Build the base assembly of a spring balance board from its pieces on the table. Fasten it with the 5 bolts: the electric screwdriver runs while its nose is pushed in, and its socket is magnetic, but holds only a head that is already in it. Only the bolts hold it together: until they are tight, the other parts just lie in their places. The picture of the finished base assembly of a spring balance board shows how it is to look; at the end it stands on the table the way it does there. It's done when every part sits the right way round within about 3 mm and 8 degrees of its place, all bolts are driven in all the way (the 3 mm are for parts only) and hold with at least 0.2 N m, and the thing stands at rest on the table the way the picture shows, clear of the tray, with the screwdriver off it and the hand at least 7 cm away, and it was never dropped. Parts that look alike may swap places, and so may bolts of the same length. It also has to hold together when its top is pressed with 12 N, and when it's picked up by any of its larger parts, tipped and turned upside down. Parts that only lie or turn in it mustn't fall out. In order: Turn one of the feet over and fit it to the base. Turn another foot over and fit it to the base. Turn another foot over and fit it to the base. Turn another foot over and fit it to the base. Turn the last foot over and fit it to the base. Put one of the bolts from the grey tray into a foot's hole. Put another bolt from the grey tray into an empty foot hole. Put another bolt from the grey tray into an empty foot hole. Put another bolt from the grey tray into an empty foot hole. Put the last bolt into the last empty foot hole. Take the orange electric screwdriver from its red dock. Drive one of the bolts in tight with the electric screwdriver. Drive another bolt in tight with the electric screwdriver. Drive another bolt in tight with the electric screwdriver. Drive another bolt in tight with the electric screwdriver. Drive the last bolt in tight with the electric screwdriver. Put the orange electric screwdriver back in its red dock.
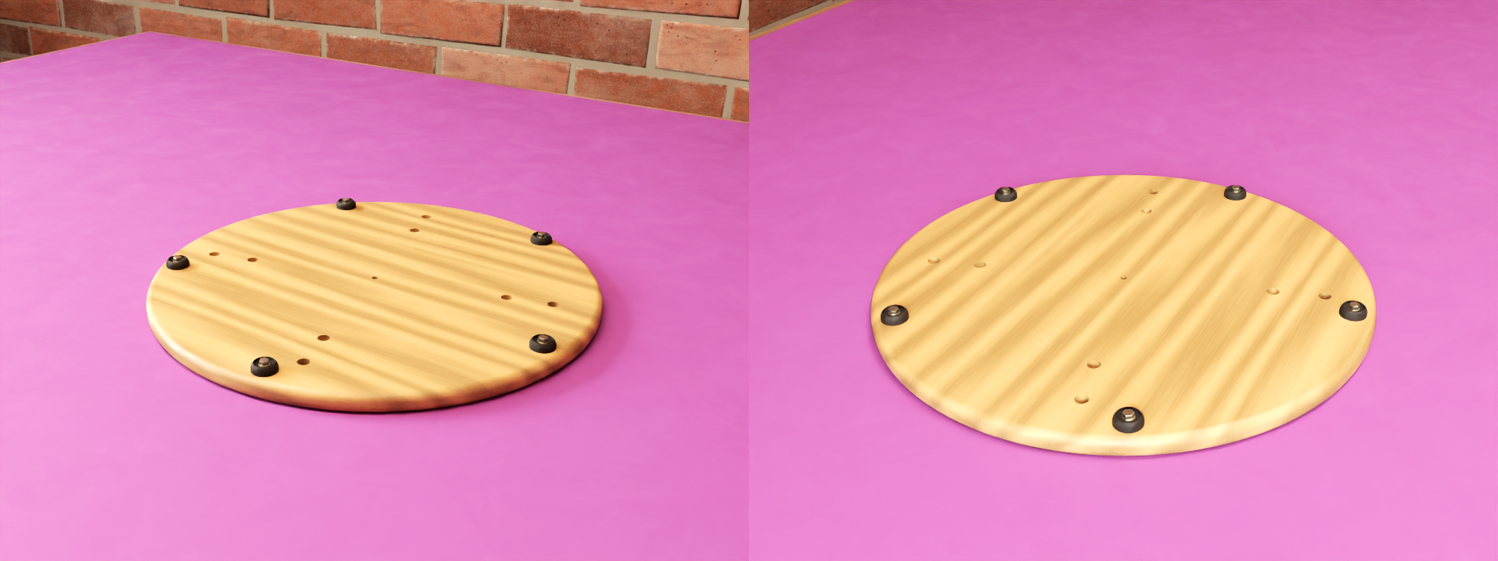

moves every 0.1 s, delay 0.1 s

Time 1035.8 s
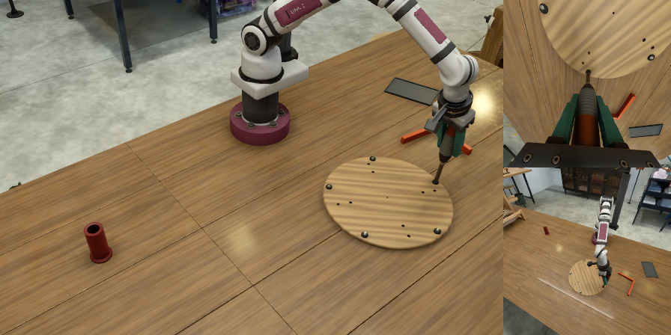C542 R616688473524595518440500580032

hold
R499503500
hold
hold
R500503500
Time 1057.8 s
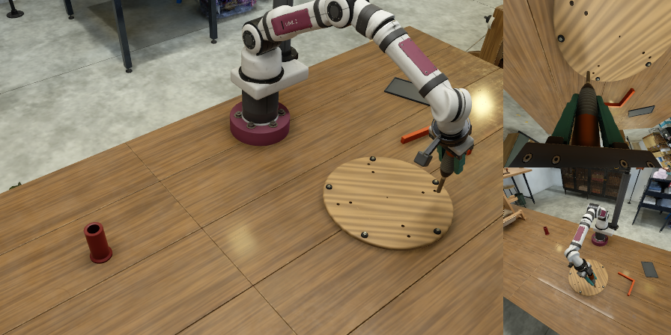C542 R609681451534588533446490584032

R494495463490506506500
R496497469491505504500
R498499477494503503500
R499500486496502502500
R499501494
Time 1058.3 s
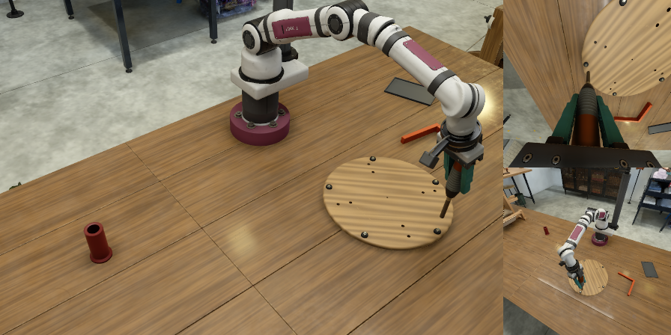C542 R606679433528595516454498589032

R500500498
hold
hold
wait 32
R499500500
R499503500
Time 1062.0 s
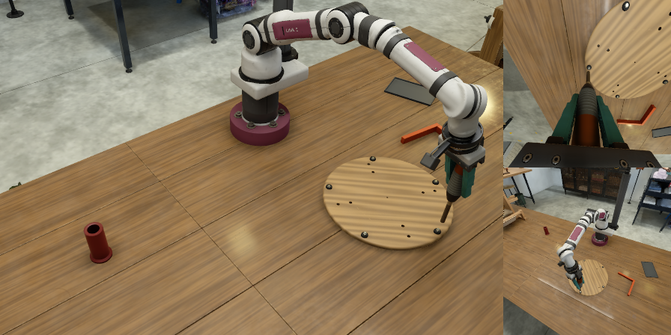C542 R606680432528595514455500589032

R498505500
R499505500
R499504500
R500505500
R500505500
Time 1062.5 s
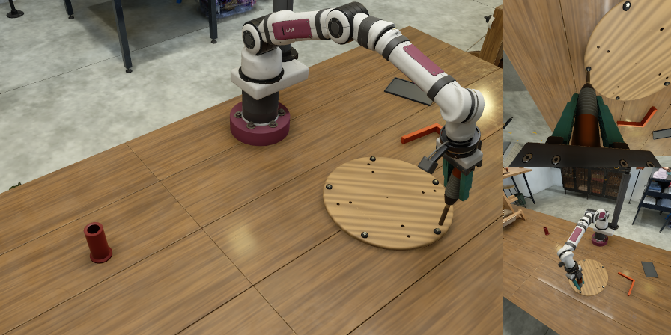C542 R606682432528595514455499589032

R500505500
R500504500
R500503500
R500503500
R500502500
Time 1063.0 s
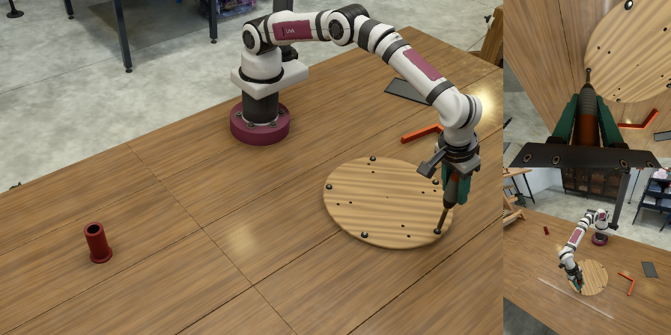C542 R606685432528595514455499589032

R500502500
hold
R500502500
R500503500
hold
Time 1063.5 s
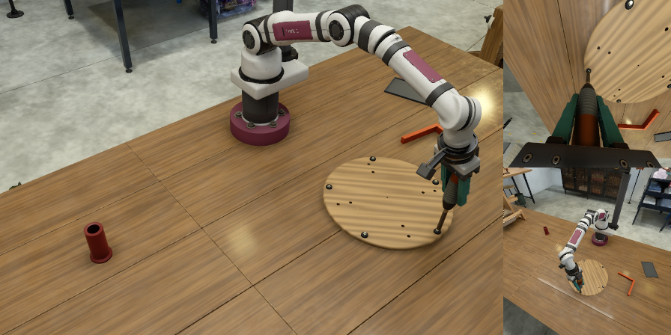C542 R606686432527595515455499589032

R500504500
R500505500
hold
R500504500
hold
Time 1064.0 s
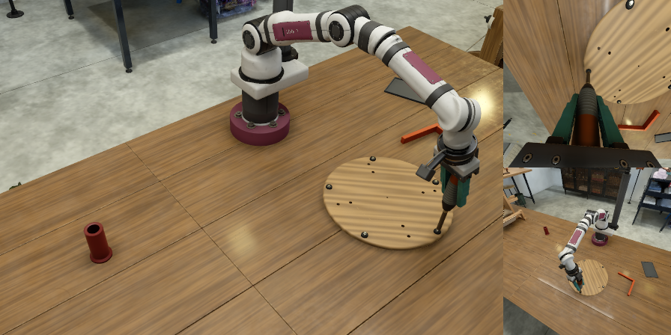C542 R606687432527595514455499589032

R501504500500500500500
hold
R500504501
hold
R500503500
